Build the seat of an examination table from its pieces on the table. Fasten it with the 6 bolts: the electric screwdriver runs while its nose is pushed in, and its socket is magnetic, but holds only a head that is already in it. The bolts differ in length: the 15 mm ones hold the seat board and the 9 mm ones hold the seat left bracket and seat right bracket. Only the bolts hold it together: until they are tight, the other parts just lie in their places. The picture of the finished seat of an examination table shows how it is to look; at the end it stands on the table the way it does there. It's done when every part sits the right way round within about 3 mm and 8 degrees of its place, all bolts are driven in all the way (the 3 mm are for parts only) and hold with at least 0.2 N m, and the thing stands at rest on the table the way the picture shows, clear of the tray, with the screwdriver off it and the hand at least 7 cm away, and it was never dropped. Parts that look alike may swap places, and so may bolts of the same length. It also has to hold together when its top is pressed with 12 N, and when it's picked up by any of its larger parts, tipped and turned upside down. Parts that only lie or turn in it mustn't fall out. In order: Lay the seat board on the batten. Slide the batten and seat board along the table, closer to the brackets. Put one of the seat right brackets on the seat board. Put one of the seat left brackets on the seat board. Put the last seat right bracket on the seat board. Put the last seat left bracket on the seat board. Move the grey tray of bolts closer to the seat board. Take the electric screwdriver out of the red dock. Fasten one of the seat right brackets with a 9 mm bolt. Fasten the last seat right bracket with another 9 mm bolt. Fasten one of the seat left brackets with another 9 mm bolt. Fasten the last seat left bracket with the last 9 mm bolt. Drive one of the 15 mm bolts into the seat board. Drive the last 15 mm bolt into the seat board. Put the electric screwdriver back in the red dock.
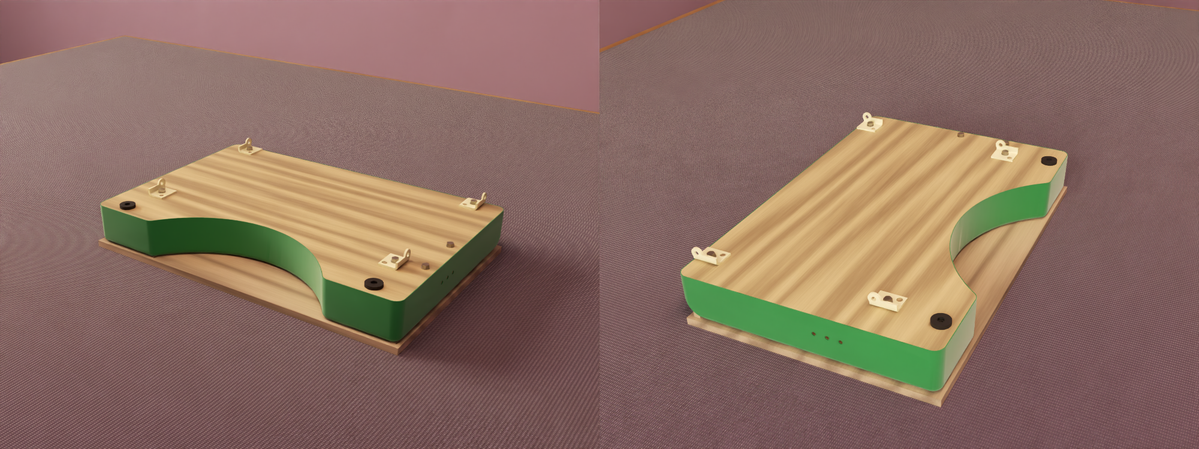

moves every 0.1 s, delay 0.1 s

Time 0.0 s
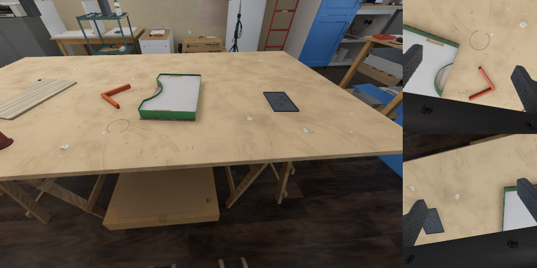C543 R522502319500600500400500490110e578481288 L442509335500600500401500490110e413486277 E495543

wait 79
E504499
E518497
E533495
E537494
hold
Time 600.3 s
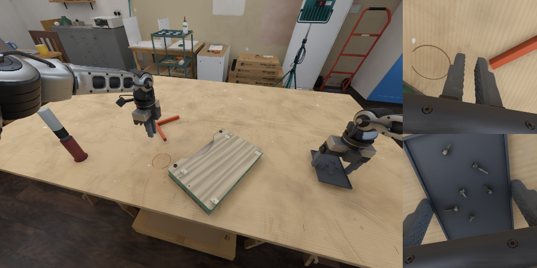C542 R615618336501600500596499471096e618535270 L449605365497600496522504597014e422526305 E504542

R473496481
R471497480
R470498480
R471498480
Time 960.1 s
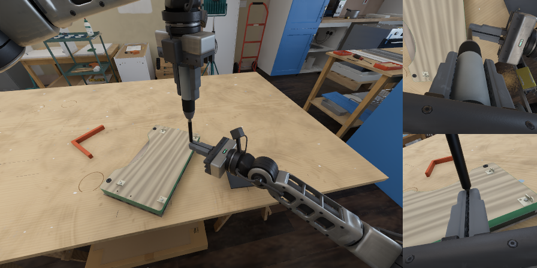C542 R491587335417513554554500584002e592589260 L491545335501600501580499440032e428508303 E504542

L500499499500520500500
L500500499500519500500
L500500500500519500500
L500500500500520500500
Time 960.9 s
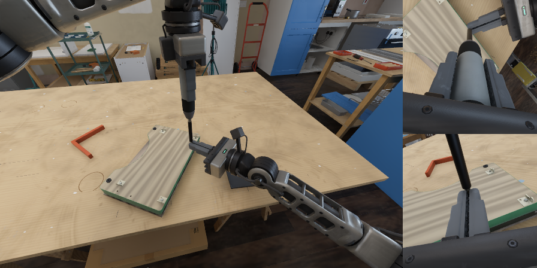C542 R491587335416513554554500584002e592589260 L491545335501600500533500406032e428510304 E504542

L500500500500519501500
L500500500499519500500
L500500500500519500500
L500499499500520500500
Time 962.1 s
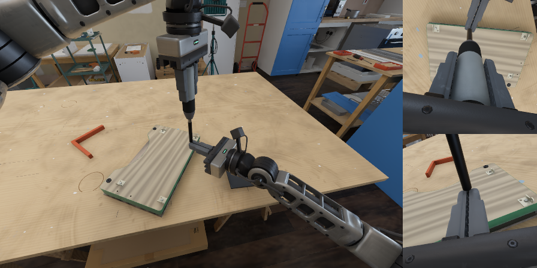C542 R491587335416512554554500584001e592589260 L491546335501600500457500410032e429512305 E504542

L500500500499493501500
hold
L500500499500498500500
hold
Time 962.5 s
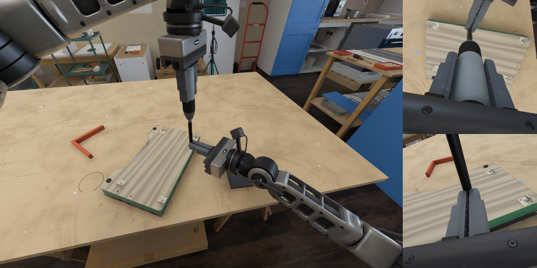C542 R491587335416513553554500584002e592589260 L491546335501600500464500407032e429512305 E504542

hold
Le503509503
hold
hold
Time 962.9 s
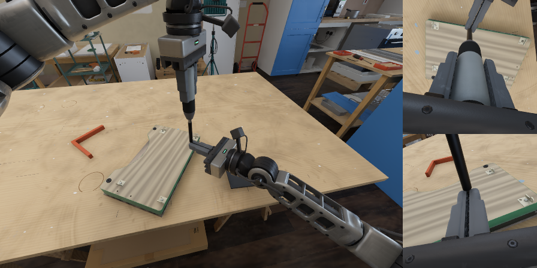C542 R491587335416513554554500584002e592589260 L491546335501600500464500407032e429514305 E504542

hold
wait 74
R500499500500500500515
R500499500500500500509
Le500495499
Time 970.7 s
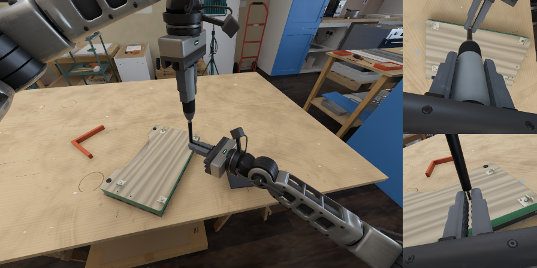C542 R491586335416512554554499584017e592589260 L491546335501600500464500407032e429515306 E504542

L500498500
L500497500
L500491500e501490497
R500501500 L500483499e502481495
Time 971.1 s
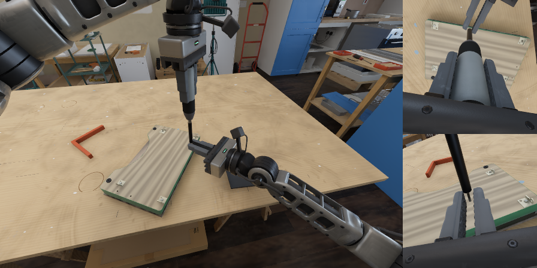C542 R491586335416512553554500584011e592589260 L491546335501600500464500407032e429514305 E504542

L500480499e502478494
L500482500e502480494
L499489501
hold
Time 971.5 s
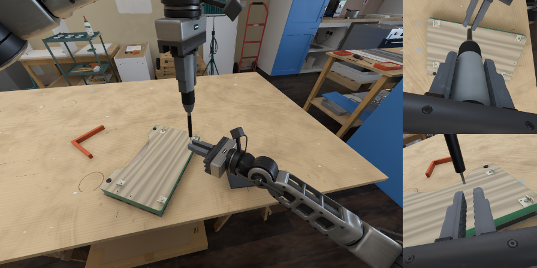C542 R491587335416513553554500584011e592589260 L491539335501600499464500407032e430506303 E504542

hold
hold
hold
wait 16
R502500498 L498500498500498500500e497496498
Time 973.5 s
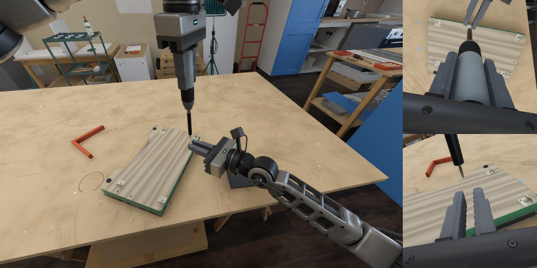C542 R491587335416513553554500584011e592589260 L491538335501600499464500407032e430505303 E504542

R508500494500500498500 L492502493500492500500e489492494
R512499492498500492500 L483504487500484500500e478492490
R511497494495498482500 L473507480500476500500
R509496498493497474504 L466509476500470500500
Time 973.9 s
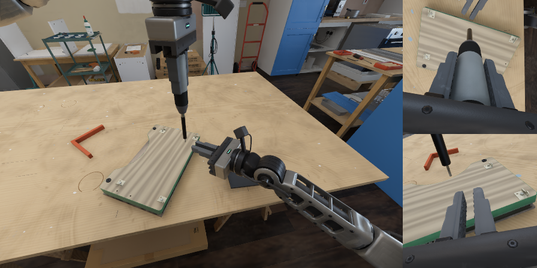C542 R495586333418525552552495585011e594587260 L484540329501600500486500401032e421502299 E504542

R507495501492496470500 L462511472500466500500
R505495501491495470497 L460511470499464500500e456502477
R505494501491494470500 L459511470499464501500
R506495501490493470500 L460512471499464501500
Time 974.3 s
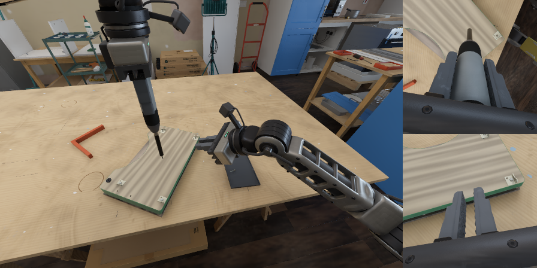C542 R497584333432559543543485589012e593580273 L470545318501600500531500405032e406504292 E504542

R507494501489492471500 L460514471499463500500
R507493500488491471500 L462514472500465500500
R507492499488491472500 L468516476500470500500
R508491499487490473505 L478518483500478500500
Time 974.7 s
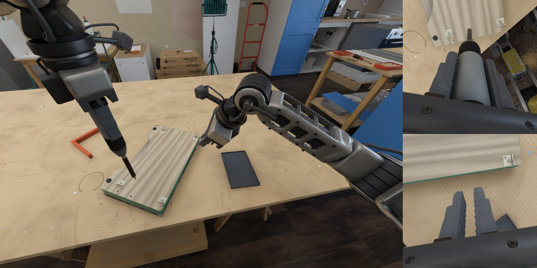C542 R500581334461589525525484596012e584563291 L454551306501600501574500433032e390508278 E504542

R508491500486490474500 L489518492499488500500e489508488
R507491500487491477500e471459519 L496515498
R505493499490493483497e481462512 L499507500
R504495500494496489500
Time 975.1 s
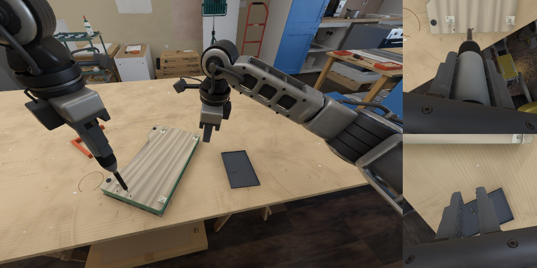C542 R503577334494600504507496600017e570546301 L449558302501600500584499446032e384512272 E504542

R502498500e494488502
hold
R501500500500500500500
hold
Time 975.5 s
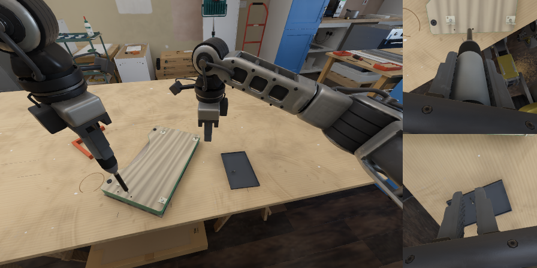C542 R504578333500600500505500600014e566540302 L449560302501600500584499445032e383513272 E504542

hold
hold
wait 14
L501500499
L503502497
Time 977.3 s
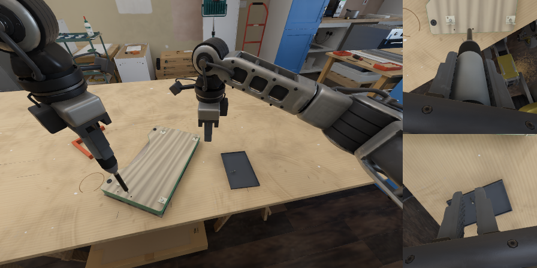C542 R504578333500600500504500600014e566541302 L449560302501600500584499445032e384513272 E504542

L505503496
L504503497
L502502498
L500502499
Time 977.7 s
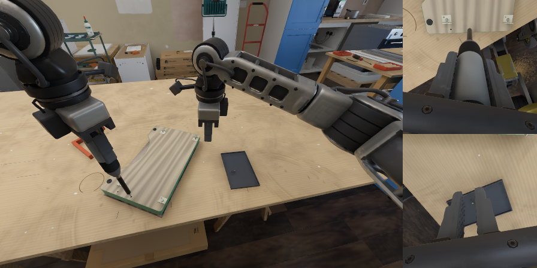C542 R504578333500600500504500600014e566540302 L451561301501600500584499445032e384513273 E504542

L500502499
L500503500
L500502500
hold
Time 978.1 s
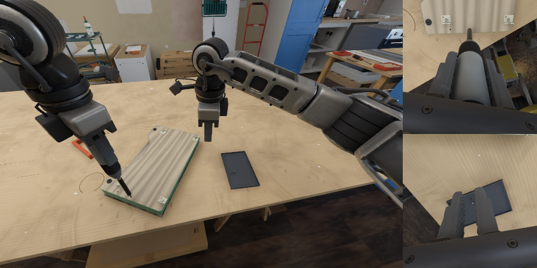C542 R504578333500600500504500600014e566540302 L451563301501600500584499445032e384514273 E504542

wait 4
L499499501
L499500502
hold
L500500499
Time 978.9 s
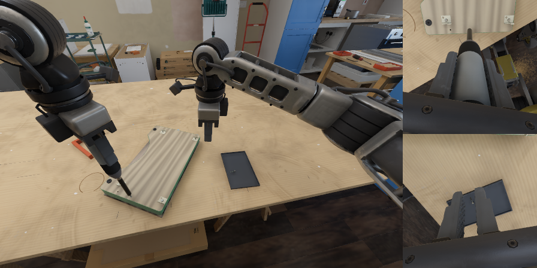C542 R504578333500600500504500600014e566540302 L450563301501600500584499445032e384514273 E504542

L500500497
hold
hold
L501500500
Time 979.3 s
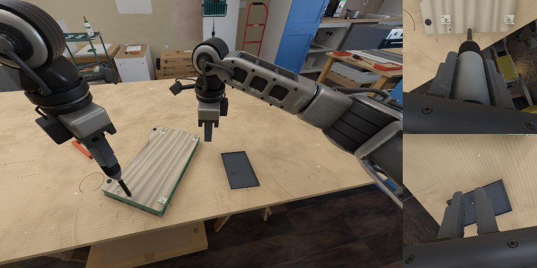C542 R504578333500600500504500600014e566541302 L450563301501600501584499445032e383514272 E504542

L502500501500500501500
L502500502
L500500501
L498500500
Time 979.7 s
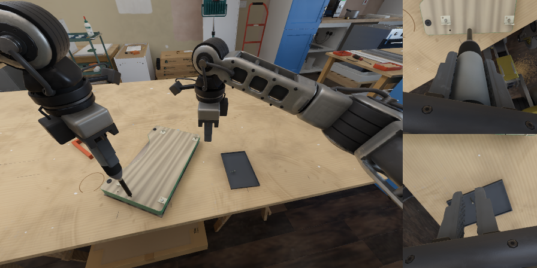C542 R504578333500600500504500600014e566541302 L451564301500600500584500445032e384514273 E504542

hold
L498500500
hold
L500500499
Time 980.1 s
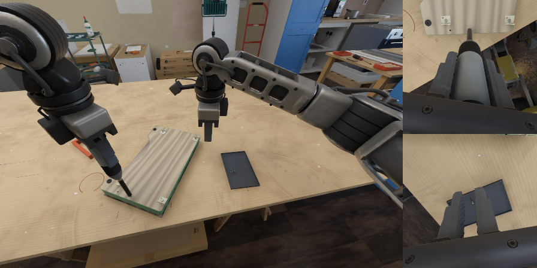C542 R504578333500600500504500600014e566541302 L450564301501600500584499445032e384514273 E504542

hold
L501499500
hold
hold
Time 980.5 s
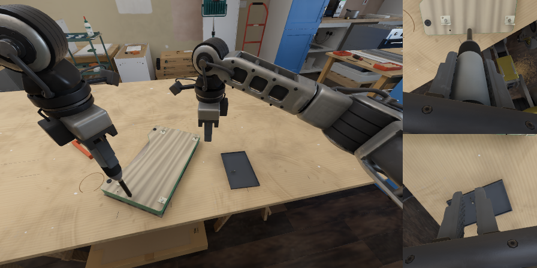C542 R504578333500600500504500600014e566541302 L451564301501600501584499445032e384514273 E504542

Le500534511
hold
hold
hold
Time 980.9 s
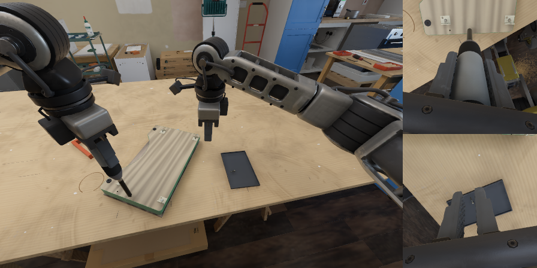C542 R504577333500600500504500600014e566540302 L451564301501600501584500445032e384522276 E504542

hold
hold
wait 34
L500500500
hold
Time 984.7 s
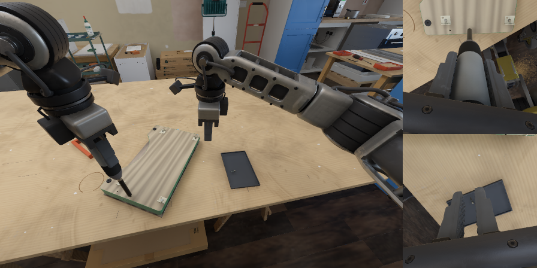C542 R504577333500600500504500600014e566540302 L451564301501600501584500445032e384522276 E504542

L500501500
L500501500
L500501500
hold
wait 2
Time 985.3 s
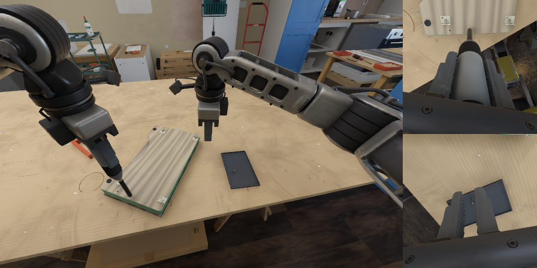C542 R504577333500600500504500600014e566540302 L451564301501600501584500445032e384523276 E504542

hold
hold
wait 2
Le501514504
hold
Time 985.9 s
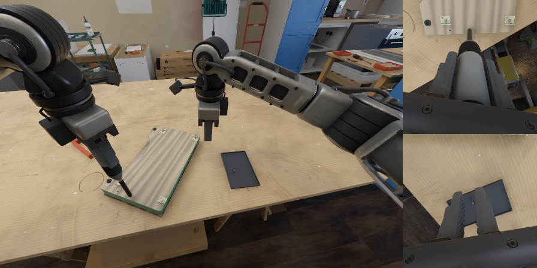C542 R504577333500600500504500600014e566540302 L451564301501600501584500445032e384523276 E504542

hold
hold
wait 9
L499503500
L499506500
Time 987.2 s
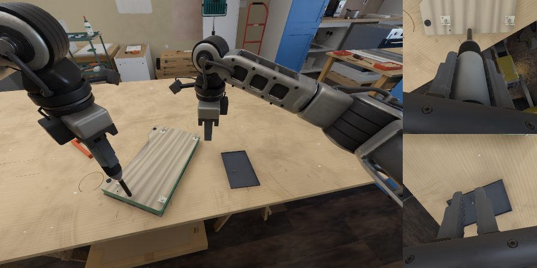C542 R504577333500600500504500600014e566540302 L451564301501600501584500445032e384526277 E504542

L499507501
hold
hold
L500504500
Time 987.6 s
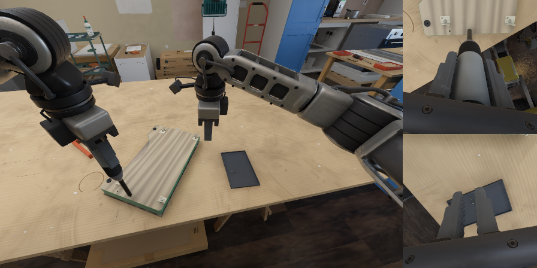C542 R504577333500600500504500600014e566540303 L450565301501600500584499446032e384526277 E504542

hold
L499504500
L499504500
hold
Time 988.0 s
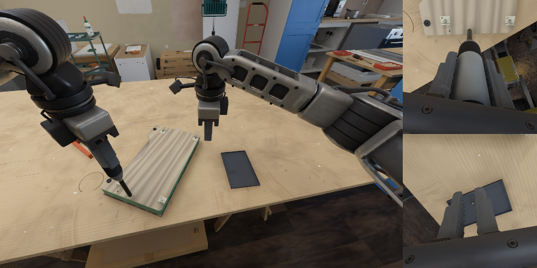C542 R504577333500600500504500600014e566540303 L450565301501600500584499445032e384526277 E504542

L500504500
hold
hold
L499504500
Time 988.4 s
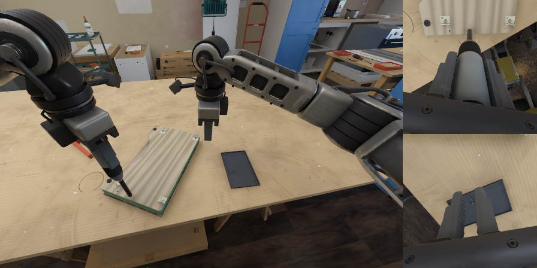C542 R504577333500600500504500600014e566540303 L451565301501600501584499446032e384526277 E504542

hold
hold
L500504500
hold
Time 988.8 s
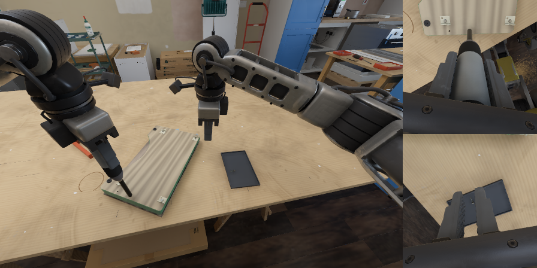C542 R504577333500600500504500600014e566540303 L450565301501600501584499446032e384526277 E504542

hold
hold
L500504500
hold
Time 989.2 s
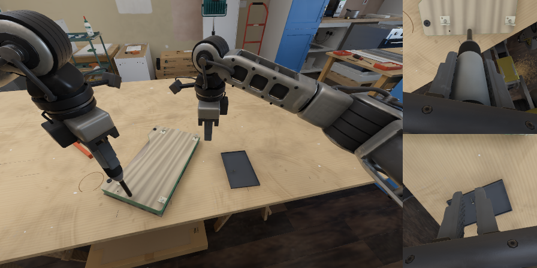C542 R504577333500600500504500600014e566540303 L451565301501600501584500446032e384526277 E504542

hold
hold
hold
L499504500
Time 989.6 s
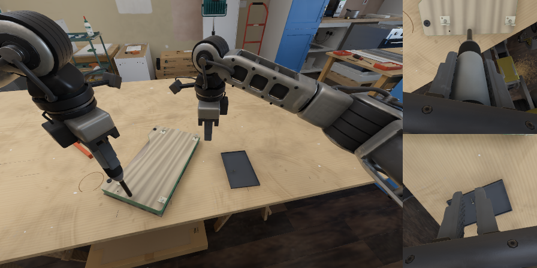C542 R504577333500600500504500600014e566540303 L451565301501600501584500446032e384526277 E504542

L499505500
hold
hold
hold
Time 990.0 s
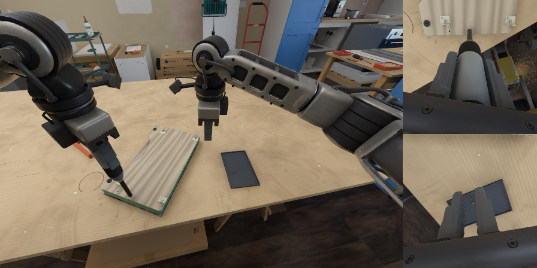C542 R504577333500600500504500600014e566540303 L451566301501600501584500446032e384527277 E504542

hold
L500504499
hold
L499504500
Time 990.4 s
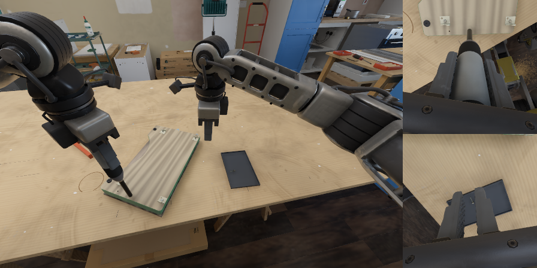C542 R504577333500600500504500600014e566540303 L451566301501600501584500446032e384527277 E504542

hold
L498504501
hold
L498504501
